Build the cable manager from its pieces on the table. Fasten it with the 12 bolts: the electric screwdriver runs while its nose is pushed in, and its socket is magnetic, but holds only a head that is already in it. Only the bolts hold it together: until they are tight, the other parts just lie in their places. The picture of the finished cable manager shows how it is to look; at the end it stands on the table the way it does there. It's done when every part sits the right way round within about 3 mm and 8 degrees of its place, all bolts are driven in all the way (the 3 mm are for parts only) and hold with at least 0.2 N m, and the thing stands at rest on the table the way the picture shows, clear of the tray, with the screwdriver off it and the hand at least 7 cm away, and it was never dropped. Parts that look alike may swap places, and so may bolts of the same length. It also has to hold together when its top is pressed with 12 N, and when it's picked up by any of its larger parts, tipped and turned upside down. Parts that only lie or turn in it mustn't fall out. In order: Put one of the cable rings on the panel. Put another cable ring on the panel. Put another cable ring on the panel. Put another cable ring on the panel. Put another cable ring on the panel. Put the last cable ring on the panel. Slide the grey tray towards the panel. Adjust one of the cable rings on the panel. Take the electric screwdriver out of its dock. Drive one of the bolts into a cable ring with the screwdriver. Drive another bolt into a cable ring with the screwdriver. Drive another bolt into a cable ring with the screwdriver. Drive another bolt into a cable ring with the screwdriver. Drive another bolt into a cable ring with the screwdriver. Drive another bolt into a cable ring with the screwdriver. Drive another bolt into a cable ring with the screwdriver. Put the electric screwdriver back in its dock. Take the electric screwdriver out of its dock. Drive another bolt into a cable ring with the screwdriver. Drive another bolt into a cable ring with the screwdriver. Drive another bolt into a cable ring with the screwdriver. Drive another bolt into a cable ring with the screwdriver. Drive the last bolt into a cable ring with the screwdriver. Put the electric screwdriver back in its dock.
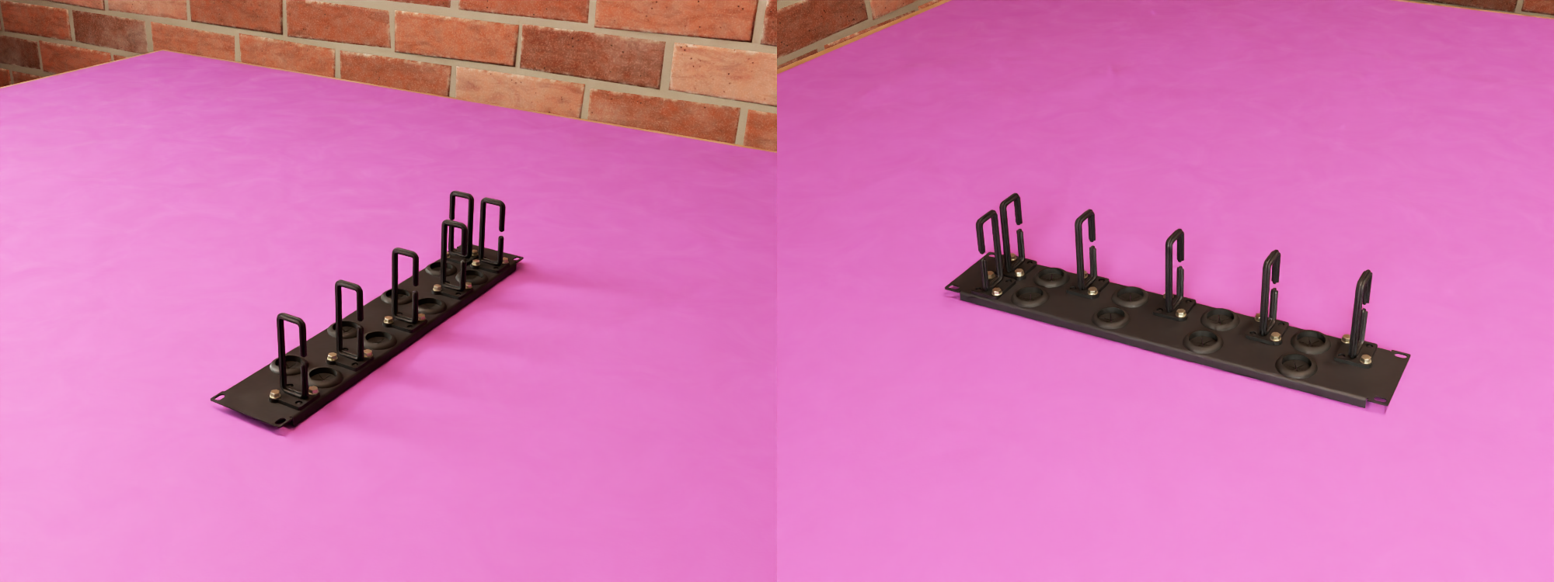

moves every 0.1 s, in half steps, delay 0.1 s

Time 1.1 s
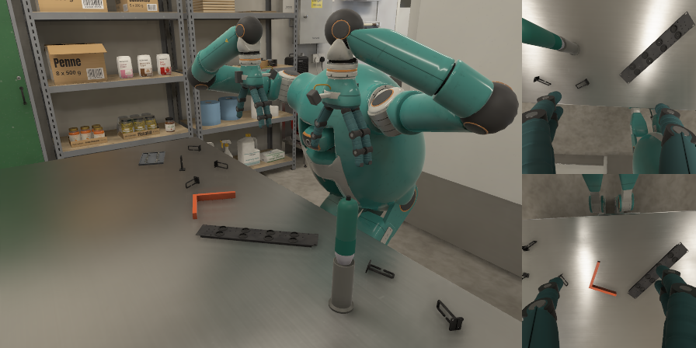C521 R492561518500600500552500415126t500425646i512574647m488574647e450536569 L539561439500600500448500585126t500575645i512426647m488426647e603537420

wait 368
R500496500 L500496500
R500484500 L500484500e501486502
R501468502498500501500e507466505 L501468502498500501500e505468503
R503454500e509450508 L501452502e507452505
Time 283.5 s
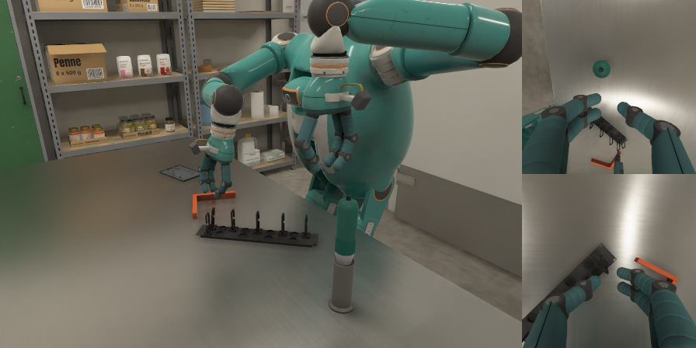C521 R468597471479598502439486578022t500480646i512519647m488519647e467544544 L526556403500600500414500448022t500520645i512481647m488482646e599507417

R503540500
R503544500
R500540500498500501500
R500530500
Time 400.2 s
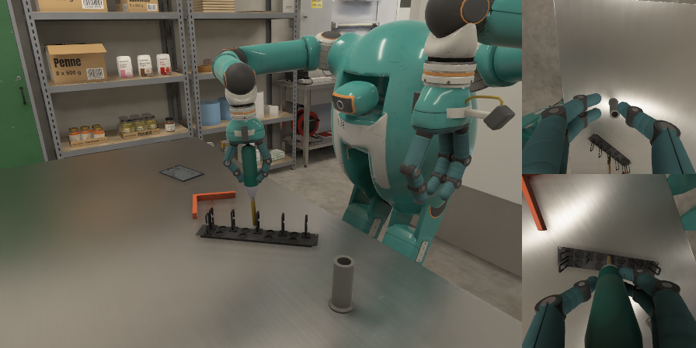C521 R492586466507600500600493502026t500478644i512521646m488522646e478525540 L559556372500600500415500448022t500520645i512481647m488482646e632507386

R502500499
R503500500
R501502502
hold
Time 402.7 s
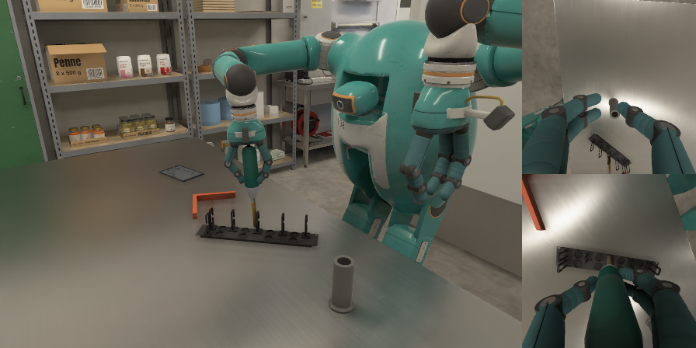C521 R492586466507600501600493502026t500478644i512521646m488521646e478526540 L559556372500600500415500448022t500520645i512481647m488482646e632507386

R500494500
hold
hold
hold
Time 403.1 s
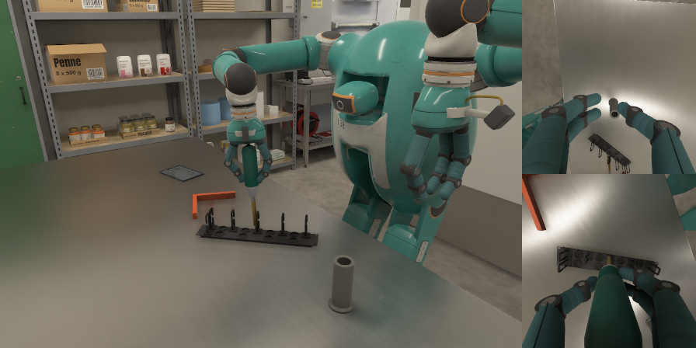C521 R492586466507600500600493502026t500478644i512521646m488521646e478525540 L559556372500600500415500448022t500520645i512481647m488482646e632507386

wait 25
R501498502
R500500503
hold
R500500500
R502500499
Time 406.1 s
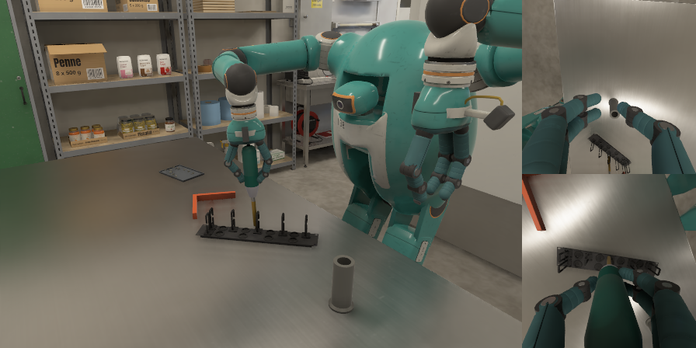C521 R492586466507600500600493502026t500478644i512521646m488521646e478526540 L559556372500600500415500448022t500520645i512481647m488482646e632507386

hold
R501500502
R501502502
R500504500
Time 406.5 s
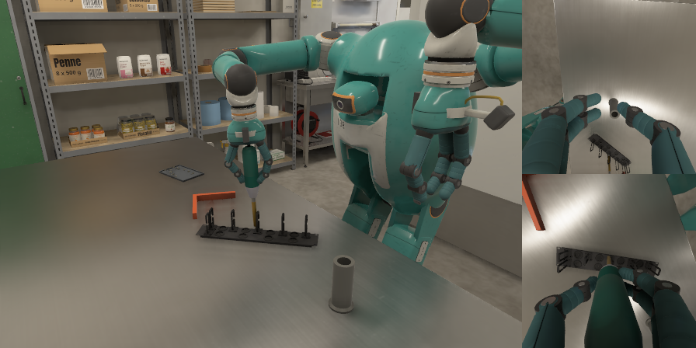C521 R492586466507600500600493502026t500478644i512521646m488521646e478526540 L559556372500600500415500448022t500520645i512481647m488482646e632507386

R500506500
hold
hold
hold
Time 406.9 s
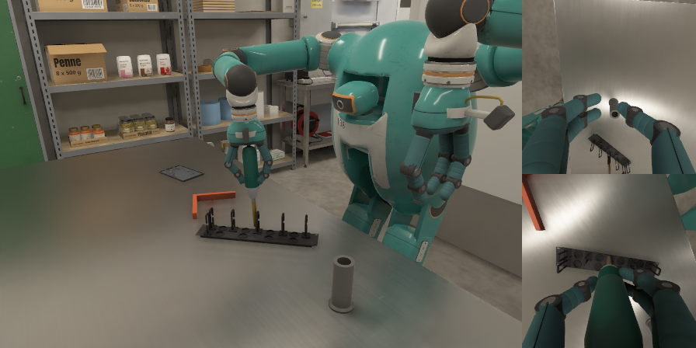C521 R492587466507600500600493502026t500478644i512521646m488521646e478526540 L559556372500600500415500448022t500520645i512481647m488482646e632507386

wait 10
R500502500
R500498500
R498496501
R498496501
R500494500
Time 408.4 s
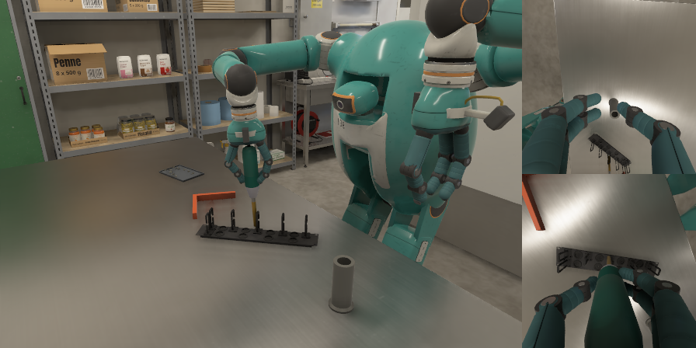C521 R492586466507600501600493502026t500478644i512521646m488521646e478526540 L559556372500600500415500448022t500520645i512481647m488482646e632507386

hold
hold
hold
hold
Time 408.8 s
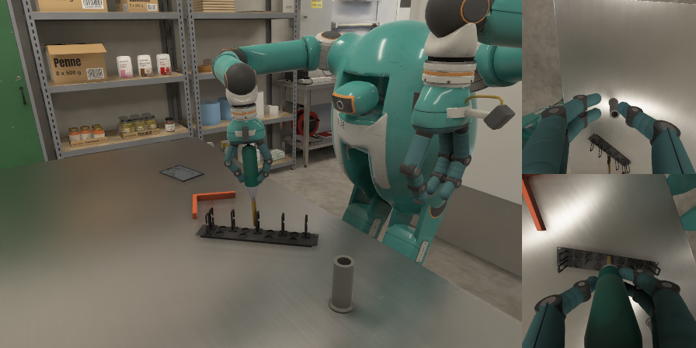C521 R492586466507600500600493502026t500478644i512521646m488521646e478525540 L559556372500600500415500448022t500520645i512481647m488482646e632507386

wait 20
Rm500479491
hold
Rt500525490
hold
hold
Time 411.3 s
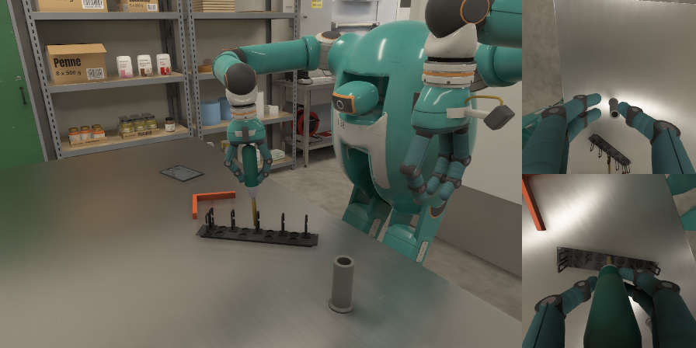C521 R492586466507600500600493502026t500478645i512521646m488521646e478525540 L559556372500600500415500448022t500520645i512481647m488482646e632507386

Rt500525489
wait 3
R500500500
R500502500
R500502500
R499502498
R500504500
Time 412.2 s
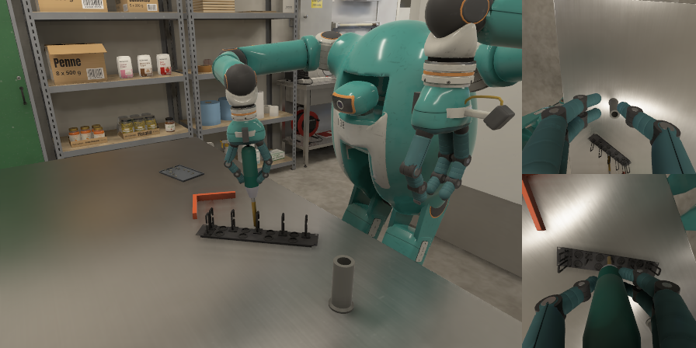C521 R492586466507600500600493502026t500478645i512521646m488521646e478526540 L559556372500600500415500448022t500520645i512481647m488482646e632507386

Rm500480492
R501504502
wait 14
R500500500
R500498500
R500494500
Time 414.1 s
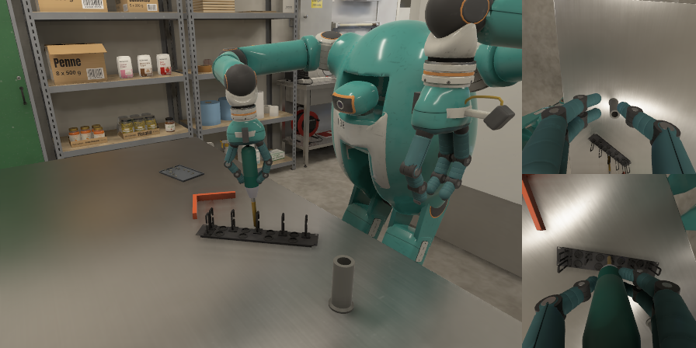C521 R492586466507600500600493502026t500478645i512521646m488521646e478526540 L559556372500600500415500448022t500520645i512481647m488482646e632507386

hold
hold
hold
hold
hold
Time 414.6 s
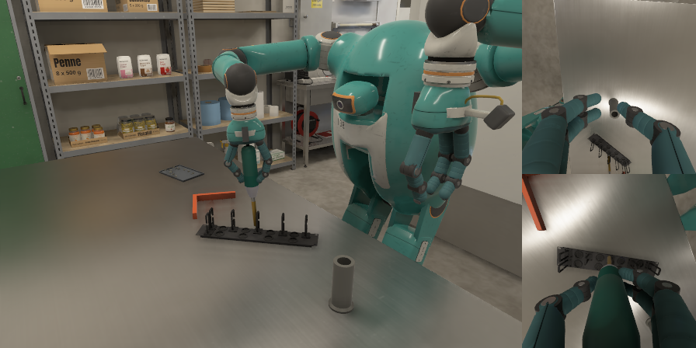C521 R492586466507600500600493502026t500478645i512521646m488521646e478525540 L559556372500600500415500448022t500520645i512481647m488482646e632507386

hold
hold
hold
R500498500
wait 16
Rt500526489
hold
hold
hold
hold
hold
hold
hold
R497498500
hold
R498498501
hold
R498500501
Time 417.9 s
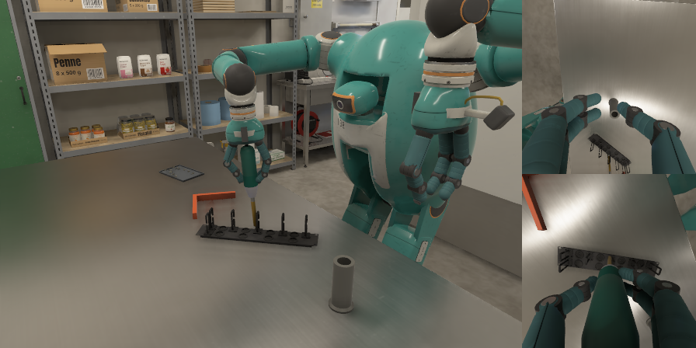C521 R491586466507600500600493502026t500478645i512521646m488521646e478525540 L559556372500600500415500448022t500520645i512481647m488482646e632507386

hold
R500502500
hold
R503502500
R503504500
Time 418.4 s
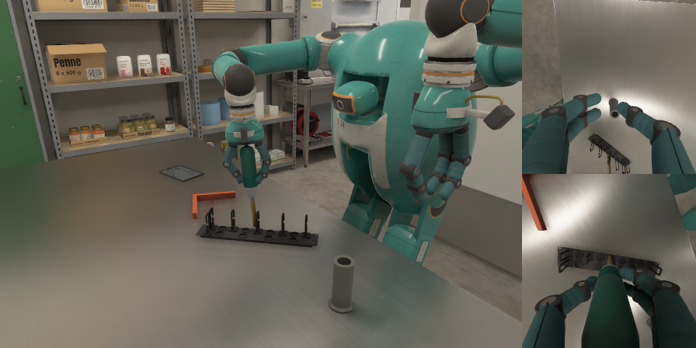C521 R491586466507600500600493502026t500478645i512521646m488521646e478526540 L559556372500600500415500448022t500520645i512481647m488482646e632507386

hold
hold
hold
R500502500
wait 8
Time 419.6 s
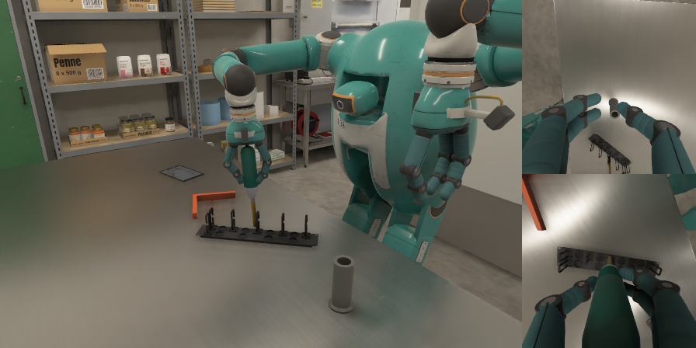C521 R491587466507600500600493502026t500478645i512521646m488521646e478526540 L559556372500600500415500448022t500520645i512481647m488482646e632507386

hold
Ri500481493
R500500500
R500496500
R500494500
R500494500
R500494500
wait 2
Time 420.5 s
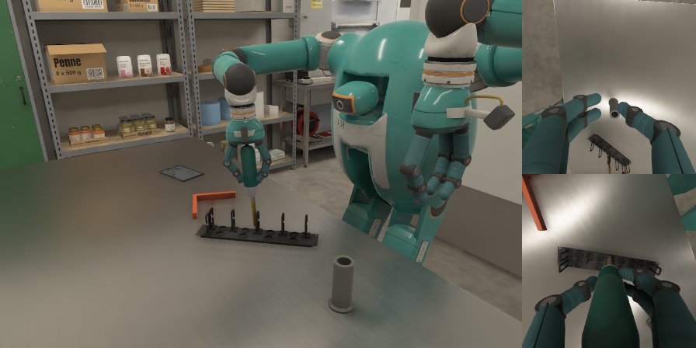C521 R491586466507600501600493502026t500478645i512521646m488521646e478525540 L559556372500600500415500448022t500520645i512481647m488482646e632507386

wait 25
R501498502
hold
R500498503
hold
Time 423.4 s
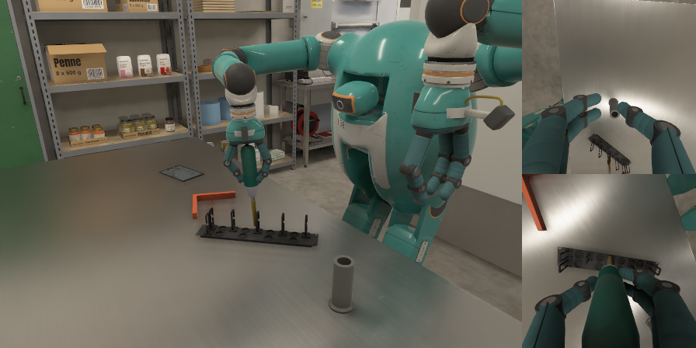C521 R492586466507600500600493502026t500478645i512521646m488521646e478525540 L559556372500600500415500448022t500520645i512481647m488482646e632507386

R498498501
R500500500t500526488
R500502500
R500502500
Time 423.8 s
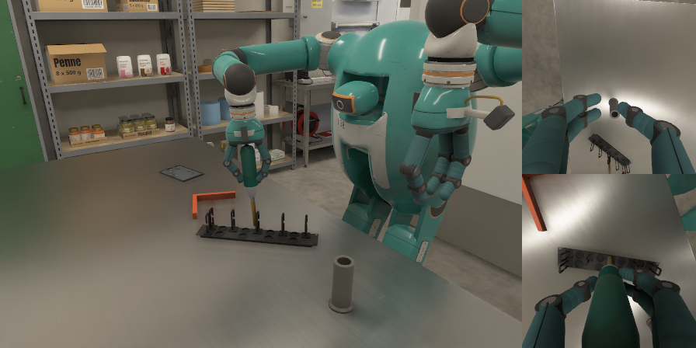C521 R491586466507600500600493502026t500478645i512521646m488521646e478526540 L559556372500600500415500448022t500520645i512481647m488482646e632507386

R498500501
R500500500
R500500500m500480493
R500500500
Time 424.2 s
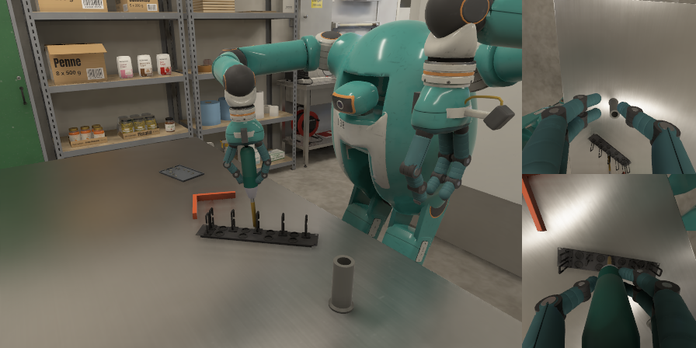C521 R491587466507600500600493502026t500478645i512521646m488521646e478526540 L559556372500600500415500448022t500520645i512481647m488482646e632507386

hold
Rm500480492
R500498500
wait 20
R501498502
R503500500500500503500
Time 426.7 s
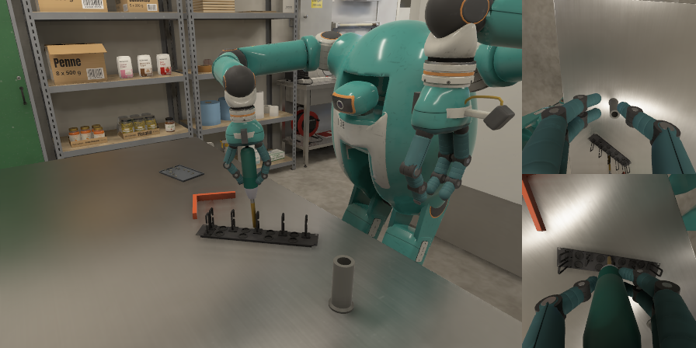C521 R491587466507600500600493502026t500478645i512521646m488521646e478526541 L559556372500600500415500448022t500520645i512481647m488482646e632507386

R503502500
R506500501500500503500
R506500501
R504500502500500503500
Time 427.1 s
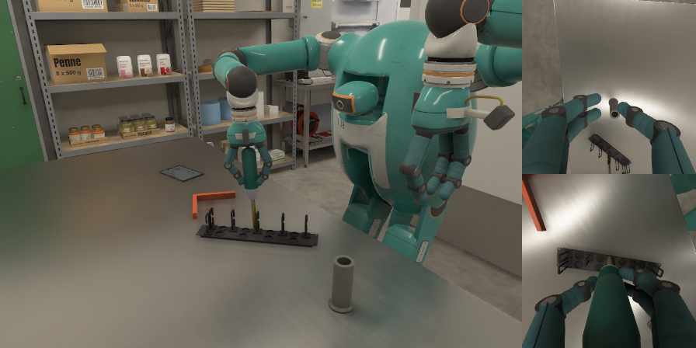C521 R492588467505600500600495502026t500478645i512521646m488521646e478526541 L559556372500600500415500448022t500520645i512481647m488482646e632507386

R504502502
R501504502
R500506500
R500508500
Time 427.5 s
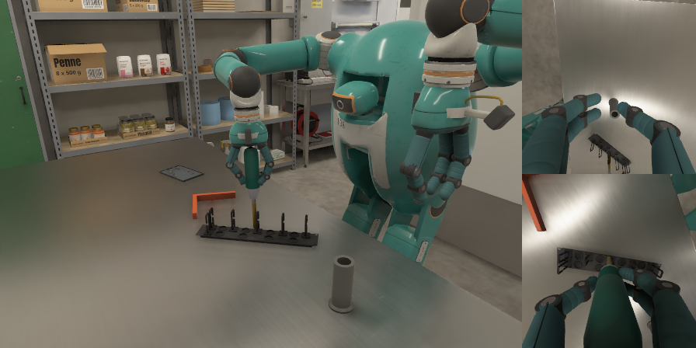C521 R493588467504600500600496502026t500478645i512521646m488521646e478526541 L559556372500600500415500448022t500520645i512481647m488482646e632507386

R500508500
R500508500
hold
hold
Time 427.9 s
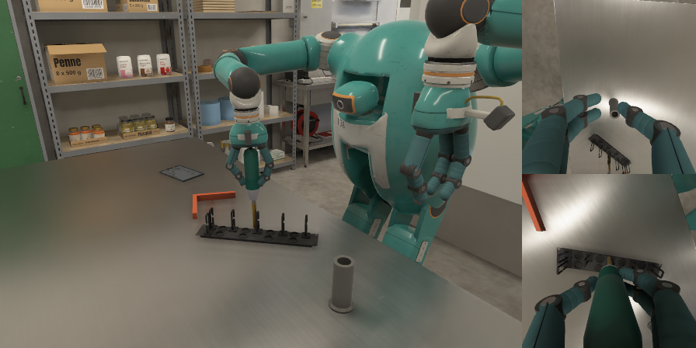C521 R493588467504600500600496502026t500478644i512521646m488521646e478526540 L559556372500600500415500448022t500520645i512481647m488482646e632507386

hold
hold
R501508502
hold
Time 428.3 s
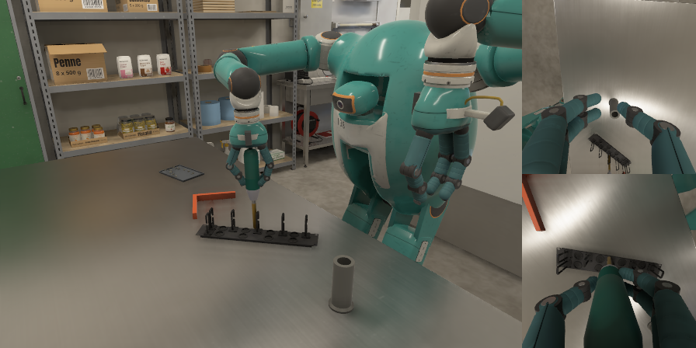C521 R493589467504600500600496502026t500478644i512521646m488522646e478527540 L559556372500600500415500448022t500520645i512481647m488482646e632507386

Rt500525489
hold
hold
hold
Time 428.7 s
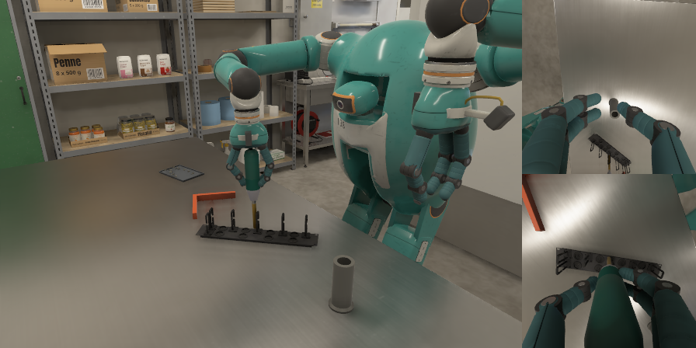C521 R493589467504600500600496502026t500478644i512521646m488522646e478527541 L559556372500600500415500448022t500520645i512481647m488482646e632507386

R500508500
hold
R500508500500500500500
R498508501
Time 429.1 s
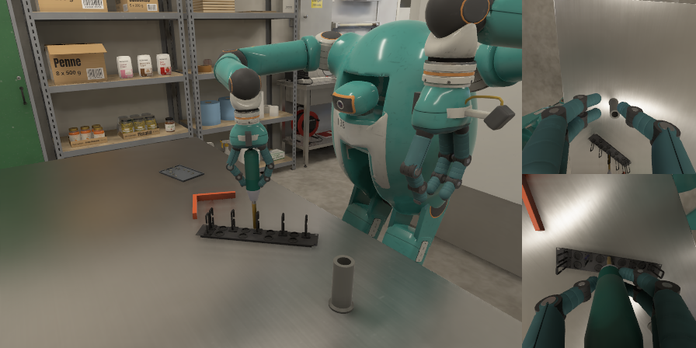C521 R493589467504600500600496502026t500478644i512521646m488522646e478527540 L559556372500600500415500448022t500520645i512481647m488482646e632507386

hold
hold
hold
R500506500
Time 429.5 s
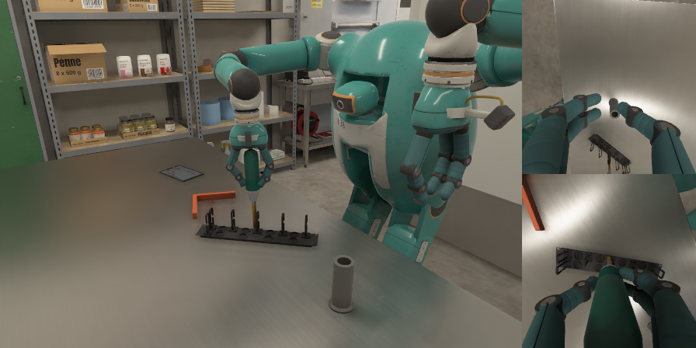C521 R493589467504600500600496503026t500478644i512521646m488522646e478527541 L559556372500600500415500448022t500520645i512481647m488482646e632507386

hold
R500508500
hold
hold
